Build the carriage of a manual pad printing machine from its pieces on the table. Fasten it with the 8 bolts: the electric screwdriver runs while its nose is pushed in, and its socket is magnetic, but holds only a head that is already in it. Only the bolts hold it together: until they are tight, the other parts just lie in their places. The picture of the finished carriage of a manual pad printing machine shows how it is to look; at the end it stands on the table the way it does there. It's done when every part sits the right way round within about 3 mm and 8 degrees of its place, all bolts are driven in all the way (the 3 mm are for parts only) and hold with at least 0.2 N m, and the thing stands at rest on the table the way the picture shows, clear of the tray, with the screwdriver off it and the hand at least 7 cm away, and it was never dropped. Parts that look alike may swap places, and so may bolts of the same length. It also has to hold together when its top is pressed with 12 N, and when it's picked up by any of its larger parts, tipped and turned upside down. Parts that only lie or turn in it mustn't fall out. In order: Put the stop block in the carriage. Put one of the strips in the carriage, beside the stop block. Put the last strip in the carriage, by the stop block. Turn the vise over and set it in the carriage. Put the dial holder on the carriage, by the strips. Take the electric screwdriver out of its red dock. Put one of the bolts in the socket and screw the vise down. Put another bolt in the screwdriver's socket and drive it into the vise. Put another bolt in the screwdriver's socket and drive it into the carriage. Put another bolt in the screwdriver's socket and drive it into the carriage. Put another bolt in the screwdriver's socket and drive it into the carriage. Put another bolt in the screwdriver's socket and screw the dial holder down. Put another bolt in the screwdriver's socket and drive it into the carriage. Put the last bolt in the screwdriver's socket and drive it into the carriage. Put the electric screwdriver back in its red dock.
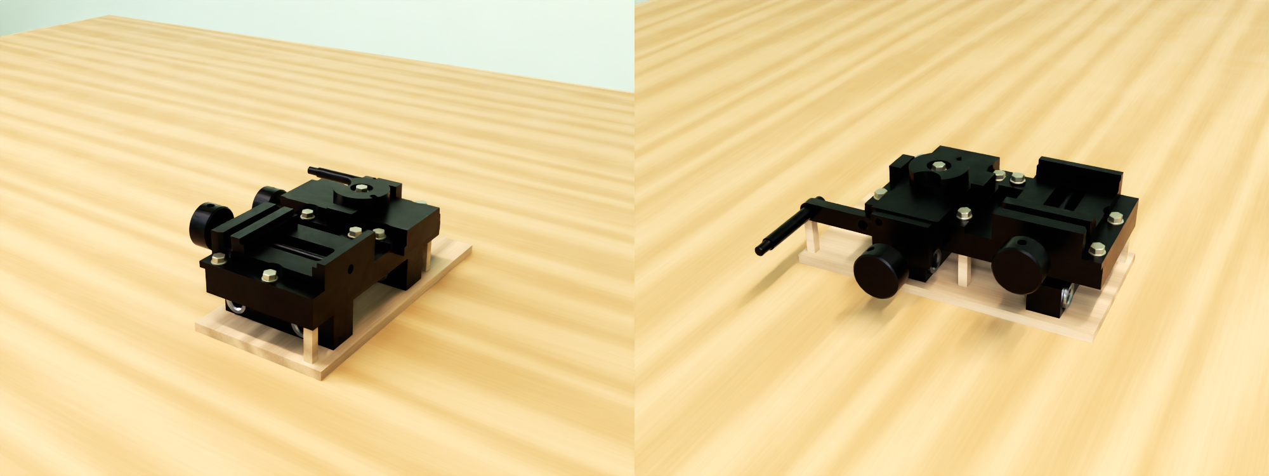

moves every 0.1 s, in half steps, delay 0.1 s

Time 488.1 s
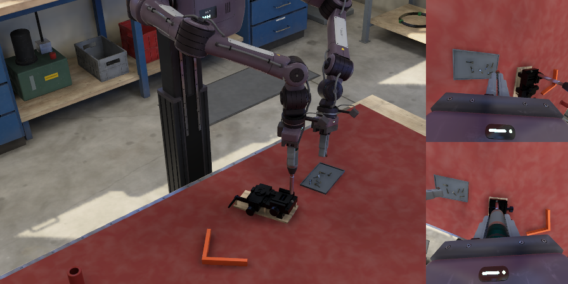C534 R547766612500600500468500405034e479666623 L575786650485588454444454431003e597696750

L463450503449548483500
L454462510449546480500
R497490517 L447474510446542477500
R496482542 L443488509446538474500
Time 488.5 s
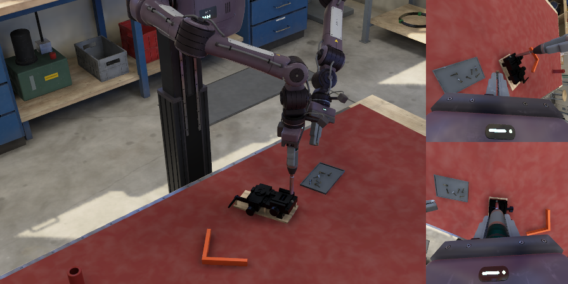C534 R547766613500600500467500405034e479666623 L567778651477571433421446470003e598693761

R495472565 L444502508445534471500
R496466584 L446514512444532468500e485536502
R496464594 L453528511445526467500
R496466594e515474509 L464544509445522467500
